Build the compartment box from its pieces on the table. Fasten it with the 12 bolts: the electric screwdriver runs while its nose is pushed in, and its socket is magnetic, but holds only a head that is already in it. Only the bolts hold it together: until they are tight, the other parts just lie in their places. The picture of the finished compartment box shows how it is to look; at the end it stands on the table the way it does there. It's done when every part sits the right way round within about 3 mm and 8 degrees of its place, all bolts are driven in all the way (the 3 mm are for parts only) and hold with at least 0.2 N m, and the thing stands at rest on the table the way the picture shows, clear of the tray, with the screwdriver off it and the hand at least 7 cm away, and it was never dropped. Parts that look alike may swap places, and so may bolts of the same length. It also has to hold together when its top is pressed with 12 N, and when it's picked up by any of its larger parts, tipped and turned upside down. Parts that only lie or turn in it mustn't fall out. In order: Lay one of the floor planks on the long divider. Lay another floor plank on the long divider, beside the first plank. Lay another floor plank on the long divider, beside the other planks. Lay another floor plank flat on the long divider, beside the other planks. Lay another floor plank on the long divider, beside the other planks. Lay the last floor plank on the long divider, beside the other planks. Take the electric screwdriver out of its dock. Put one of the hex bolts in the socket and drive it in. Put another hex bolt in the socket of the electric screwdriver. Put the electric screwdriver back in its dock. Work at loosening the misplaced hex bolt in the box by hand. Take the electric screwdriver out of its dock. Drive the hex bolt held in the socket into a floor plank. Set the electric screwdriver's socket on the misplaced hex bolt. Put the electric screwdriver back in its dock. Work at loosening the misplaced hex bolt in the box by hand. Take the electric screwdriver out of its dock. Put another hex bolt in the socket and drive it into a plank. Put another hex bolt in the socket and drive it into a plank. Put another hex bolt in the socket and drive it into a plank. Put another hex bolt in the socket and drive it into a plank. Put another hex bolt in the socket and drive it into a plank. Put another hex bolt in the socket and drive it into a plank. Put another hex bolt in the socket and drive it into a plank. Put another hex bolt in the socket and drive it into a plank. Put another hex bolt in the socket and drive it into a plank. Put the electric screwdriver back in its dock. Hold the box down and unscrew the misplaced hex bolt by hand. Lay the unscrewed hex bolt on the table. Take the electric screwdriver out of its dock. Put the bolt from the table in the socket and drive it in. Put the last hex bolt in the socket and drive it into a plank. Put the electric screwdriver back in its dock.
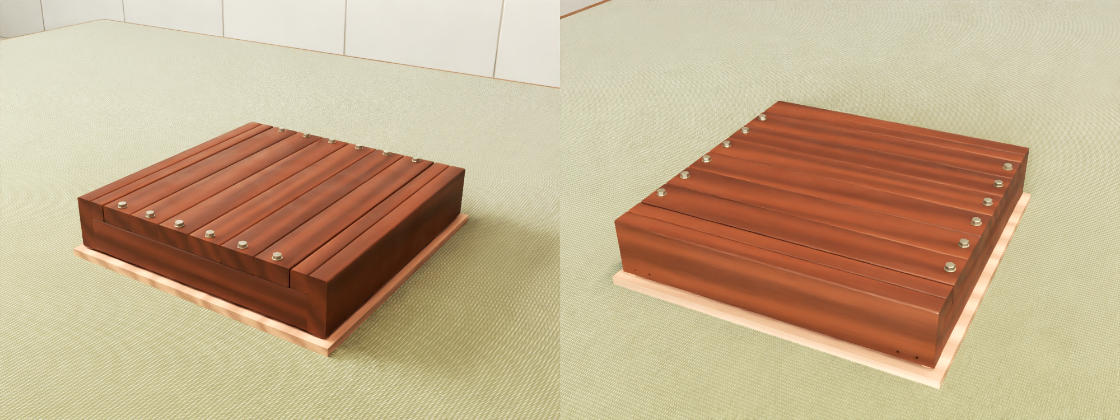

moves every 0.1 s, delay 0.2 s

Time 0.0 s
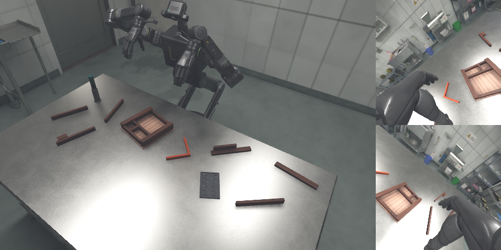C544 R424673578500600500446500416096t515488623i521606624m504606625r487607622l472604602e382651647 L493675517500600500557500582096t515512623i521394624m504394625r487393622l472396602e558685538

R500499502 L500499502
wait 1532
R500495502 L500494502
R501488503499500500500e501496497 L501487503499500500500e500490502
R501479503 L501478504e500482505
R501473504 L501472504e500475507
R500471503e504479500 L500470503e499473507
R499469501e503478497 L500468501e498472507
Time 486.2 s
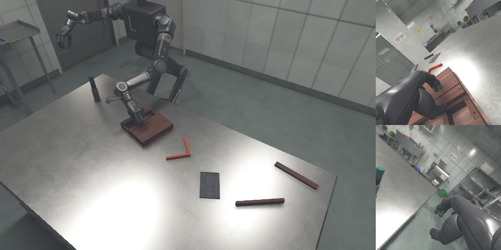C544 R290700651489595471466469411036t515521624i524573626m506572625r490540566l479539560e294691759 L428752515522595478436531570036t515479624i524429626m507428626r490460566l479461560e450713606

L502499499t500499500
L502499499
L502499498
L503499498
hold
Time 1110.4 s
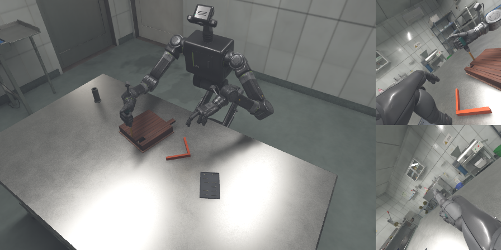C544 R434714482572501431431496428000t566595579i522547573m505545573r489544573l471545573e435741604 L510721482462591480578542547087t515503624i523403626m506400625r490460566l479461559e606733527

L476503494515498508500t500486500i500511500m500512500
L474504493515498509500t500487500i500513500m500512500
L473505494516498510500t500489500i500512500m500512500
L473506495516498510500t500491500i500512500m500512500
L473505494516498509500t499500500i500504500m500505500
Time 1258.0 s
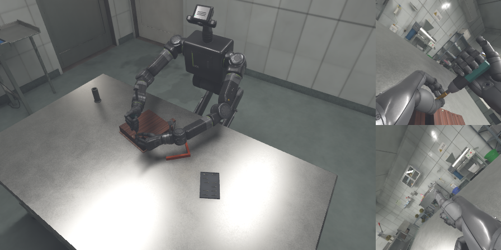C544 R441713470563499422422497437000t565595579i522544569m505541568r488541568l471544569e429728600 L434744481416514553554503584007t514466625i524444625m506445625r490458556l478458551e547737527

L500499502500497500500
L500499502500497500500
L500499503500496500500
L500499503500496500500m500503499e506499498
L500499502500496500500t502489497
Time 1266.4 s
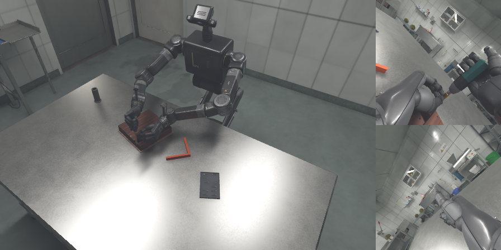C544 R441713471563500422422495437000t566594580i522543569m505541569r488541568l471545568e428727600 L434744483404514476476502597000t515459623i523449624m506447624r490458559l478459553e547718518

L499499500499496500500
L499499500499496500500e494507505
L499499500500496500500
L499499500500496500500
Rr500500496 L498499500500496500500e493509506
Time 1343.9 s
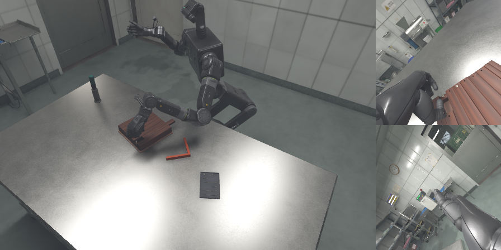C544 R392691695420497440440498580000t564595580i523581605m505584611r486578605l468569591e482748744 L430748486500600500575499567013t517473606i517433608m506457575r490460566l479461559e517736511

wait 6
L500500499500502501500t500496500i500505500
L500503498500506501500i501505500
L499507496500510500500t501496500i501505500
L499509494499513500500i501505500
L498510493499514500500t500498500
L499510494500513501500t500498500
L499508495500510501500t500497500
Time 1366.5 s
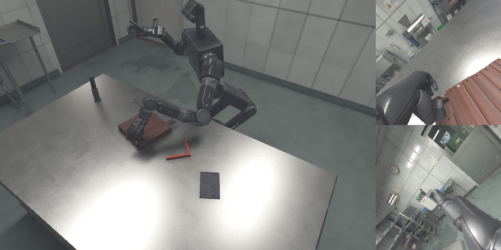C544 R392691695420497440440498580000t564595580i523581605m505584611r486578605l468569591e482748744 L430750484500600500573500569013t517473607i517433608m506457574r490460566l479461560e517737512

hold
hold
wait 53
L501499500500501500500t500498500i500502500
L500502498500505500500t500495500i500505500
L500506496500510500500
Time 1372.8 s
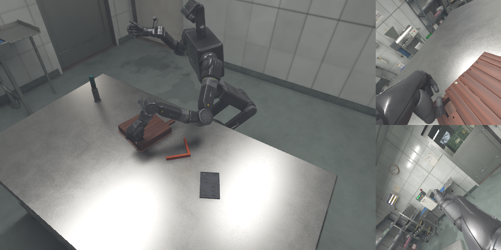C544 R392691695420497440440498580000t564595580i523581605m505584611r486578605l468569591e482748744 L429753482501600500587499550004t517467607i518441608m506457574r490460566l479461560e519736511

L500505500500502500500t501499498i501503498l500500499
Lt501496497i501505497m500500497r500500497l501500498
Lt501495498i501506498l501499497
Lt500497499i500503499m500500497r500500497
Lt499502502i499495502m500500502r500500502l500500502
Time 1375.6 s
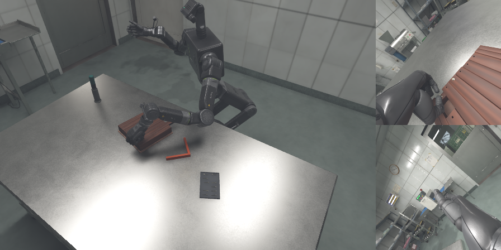C544 R392691694420497440440498580000t564595580i523581605m505584611r486578605l468569591e482748744 L429757482500600500589500545000t517465606i518442608m507457575r490460566l479461559e521738511

Lt500502500i500501499
Lt500500499i500502498m500500499
Lt501496497i501505496m500500497r500500497l500500497
Lt501492496i501508496l501500497
Lm500500497r500500497
Lm500500497r500500497l501499498
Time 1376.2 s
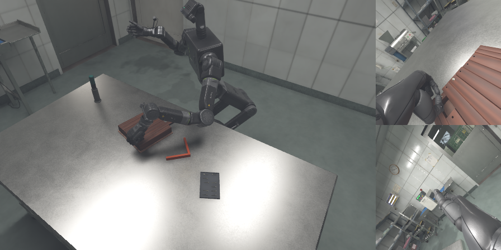C544 R392692694420497440440498580000t564595580i523581605m505584611r486578605l468569591e482748744 L429758482500600500589500545000t517463606i519447607m507457573r490460565l479461559e521738511

Lm500500497l500500498
Lm500500497r500500497l500500498
Lm500500497r500500497l500500498
Lm500500497l500499498
Lm500500497r500499498l500499498
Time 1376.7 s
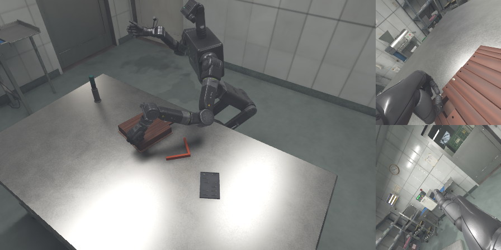C544 R392691694420497440440498580000t564595580i523581605m505584611r486578605l468569591e482748744 L429757482500600500589500545000t517462606i519447608m507457568r490460560l479461555e521738511

Lm500500497l500499498
Lm500499498r500499498
Lt501489494i502510494r499499499l500499499
Lt502488493i503511493m500499499r499499499
Li503512493r499498499
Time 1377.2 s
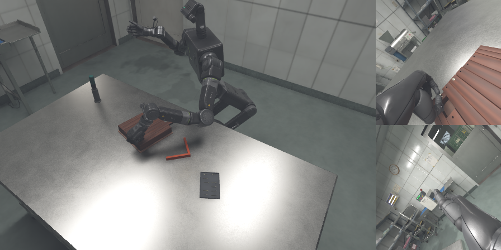C544 R392691694420497440440498580000t564595580i523581605m505584611r486578605l468569591e482748744 L429757482500600500589500545000t517462606i519447608m507456564r490459557l478459551e521738511

Lt502488493
hold
Li503512492
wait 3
L500500501500499500500
L500500501500495500500
L500500501500491500500
L500500501500489500500
L501500501500488500500
L501500501500488500500
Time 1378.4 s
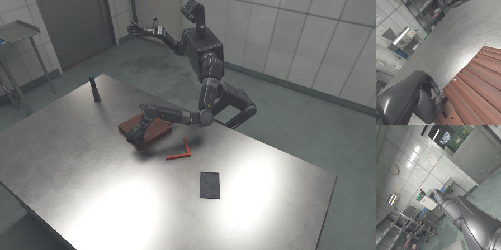C544 R392691694420497440440498580000t564595580i523581605m505584611r486578605l468569591e482748744 L429757482500600500587500549000t517462606i519447608m507455563r490457556l478458551e520738512

L500500501500489500500
hold
hold
hold
hold
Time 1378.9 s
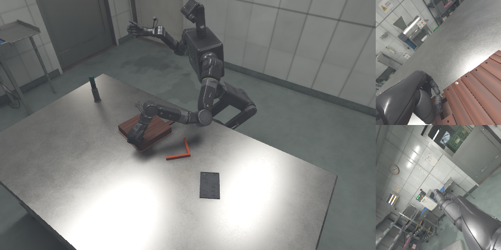C544 R392691695420497440440498580000t564595580i523581605m505584611r486578605l468569591e482748744 L429757482500600500576500565000t516462606i519447608m507455563r490457556l478458551e518740513

hold
L500500501500502500500t504484490i504515489
L500499501500506500500t504483490
L500499501500509500500i504516489
L499499501500511500500
L499500501500511500500i504516488
L499500501500511500500
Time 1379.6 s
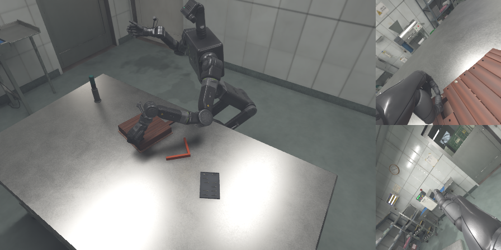C544 R392691694420497440440498580000t564595580i523581605m505584611r486578605l468569591e482748744 L429757482500600500582500558000t517462606i519447608m507455563r490457556l478458551e519739513

L499500501500510500500
hold
hold
hold
hold
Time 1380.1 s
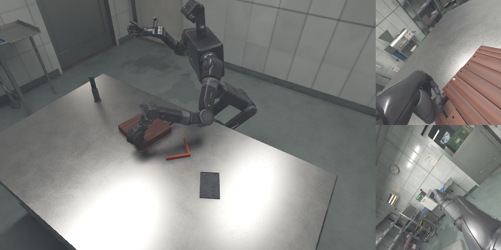C544 R392691694420497440440498580000t564595580i523581605m505584611r486578605l468569591e482748744 L429757482501600500589499545000t517462607i519447608m507455563r490457556l478458551e520738511

hold
L500500501499496500500
L499500501499492500500
L499500501500489500500
L500500501500488500500
L500500501500488500500
L499500501500489500500
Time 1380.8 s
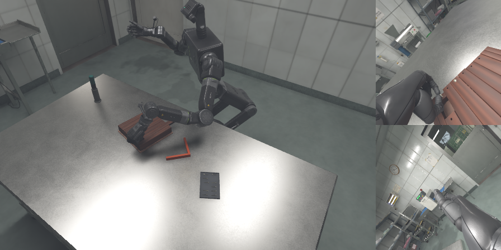C544 R392691695420497440440498580000t564595580i523581605m505584611r486578605l468569591e482748744 L429757482501600500584499555000t517462607i519447608m507455563r490457556l478458551e520738512

L499500501500493500500
hold
L499500501500499500500t504483489
hold
hold
L499500501500498500500
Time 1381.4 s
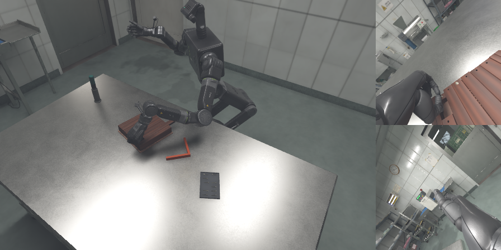C544 R392691694420497440440498580000t564595580i523581605m505584611r486578605l468569591e482748744 L429757482501600500576499565000t516462607i519447608m507455563r490457556l478458551e518739513

L499500501500494500500
L499500501500491500500
L499500501500489500500
L499500501500488500500
L499500501499488500500
L499500501499490500500
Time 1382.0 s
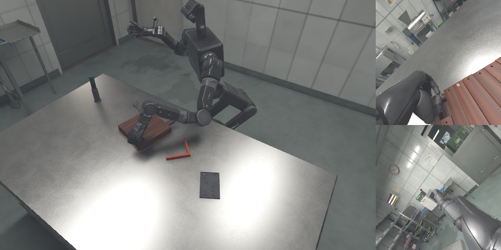C544 R392691695420497440440498580000t564595580i523581605m505584611r486578605l468569591e482748744 L429757482501600500570499571000t516462607i519447608m507455563r490457556l478458551e516740514

L499500501500494500500
hold
hold
hold
Lt504484490i503514490
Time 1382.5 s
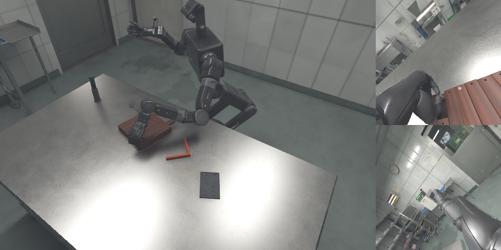C544 R392691695420497440440498580000t564595580i523581605m505584611r486578605l468569591e482748744 L429757482501600500558500581000t516462607i519447608m507455563r490457556l478458551e514741515

Lt502493496i502507496
Lt500501500i500500501
Li499499500
Lt500502500i498498500
Lt500503500i499497500
Lt500504500i499496500
Lt500502500m500500501r500500501l500500501
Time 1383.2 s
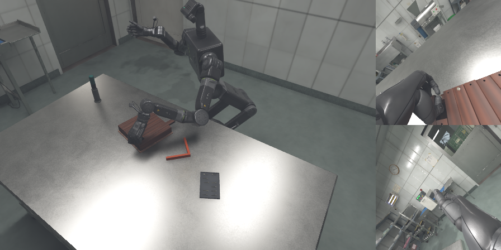C544 R392692695420497440440498580000t564595580i523581605m505584611r486578605l468569591e482748744 L429757482501600500558499581000t516464607i519446608m507455563r490457556l478458551e514741515

Lt501499500i500497499m500501505r500502504l501502503
Lm500502507r500501503l501502505
Li500499500m499501507r500502506l500501503
Lm499500506r500500504l500500502
Lm500499503r500500503l500500502
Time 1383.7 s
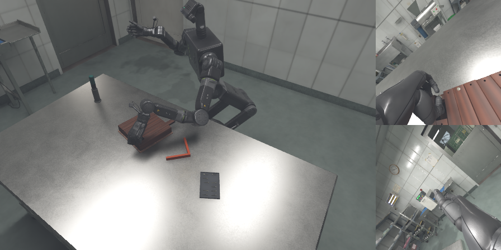C544 R392691695420497440440498580000t564595580i523581605m505584611r486578605l468569591e482748744 L429758482501600500558499581002t517466607i518441608m507457568r490459559l479460554e514741515

Lm500500502r500500502
Lm500500502r500500502l500500502
hold
Lr500500502l500500502
L501497500
L501494500t501503500i500497500r500501501
L501489502500503500500t500508500i499493500l501501501
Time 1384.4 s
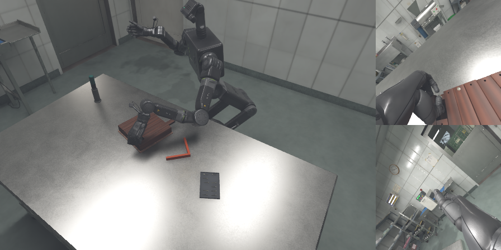C544 R392691695420497440440498580000t564595580i523581605m505584611r486578605l468569591e482748744 L429758482501600500558499581001t517465607i518441608m506457574r490459565l478460558e514741515

L501486505500506500500t500507500
L501483507500511501500
L501481509500514501500
L502483508500513500500
L502488506500509500500
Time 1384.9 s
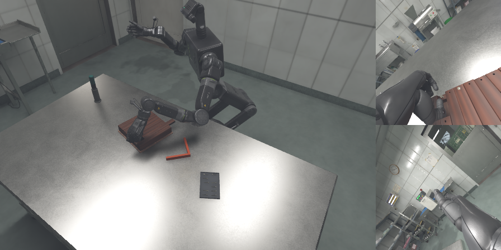C544 R392692695420497440440498580000t564595580i523581605m505584611r486578605l468569591e482748744 L429753483500600500565500576012t517472606i517434608m506457575r490460566l479461560e514739514

L502493503500505500500
hold
hold
hold
hold
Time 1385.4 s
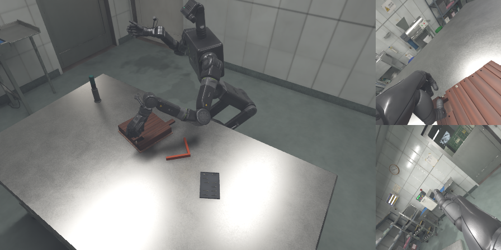C544 R392692695420497440440498580000t564595580i523581605m505584611r486578605l468569591e482748744 L430748486500600500575500566012t517472607i517434608m506457575r490460566l479461560e516737512

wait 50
Lt500501502i499497503
Lt501509511i498488512
Lt502523517i497474516
Lt501532514i499467511
L500499500t498527505i501479503
Lt497515499i501491500
Lt497508498i500496499
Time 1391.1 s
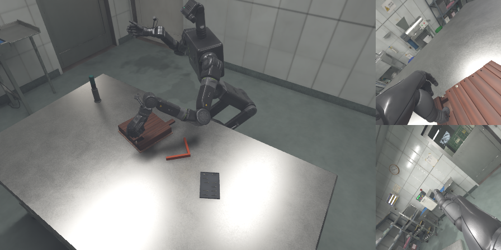C544 R392691695420497440440498580000t564595580i523581605m505584611r486578605l468569591e482748744 L430748486500600500575500567040t519489622i514412624m506457575r490460566l479461560e516737512

Lt498504499
hold
Lt500491501i500509501
Lt500485502i500515502
Lt500485501i500516501
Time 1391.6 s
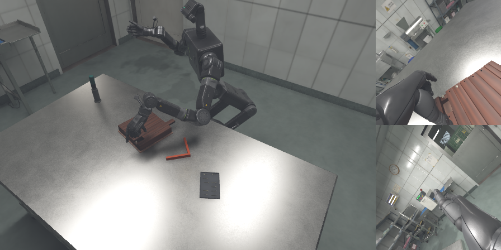C544 R392691695420497440440498580000t564595580i523581605m505584611r486578605l468569591e482748744 L429748486500600500575500567072t515512623i515395624m506457575r490460566l479461560e516737512

Lt500488500i500513500
Lt500489500i500512500
Lt500488500i500512500
Lt500488500i500512500
Lt500490500i500512500
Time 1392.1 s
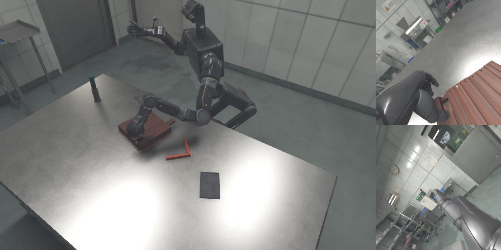C544 R392691695420497440440498580000t564595580i523581605m505584611r486578605l468569591e482748744 L429748486500600500575500567040t515492625i515417625m506457575r490460566l479461560e516737512

Lt500491500i500505500
Lt500492500i500505500
Lt500498499i500505499m500500499r500500499l500500499
Lt500494498i501511498m500500497r500500497l500500498
Lt501489497i502514496m500500497l501500497
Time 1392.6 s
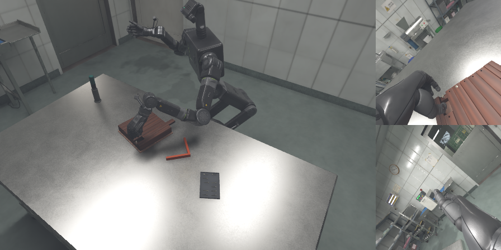C544 R392691695420497440440498580000t564595580i523581605m505584611r486578605l468569591e482748744 L429748486500600500575500567019t515477625i515431625m506457574r490460566l479461560e516737512

Lt501489498i502512497m500500497r500500497
Li501505499m500500497r500500497l501499497
Lt499507502i498488503m500500502r500500502l500500502
Lm500500502r500500502l500500502
Lm500500502
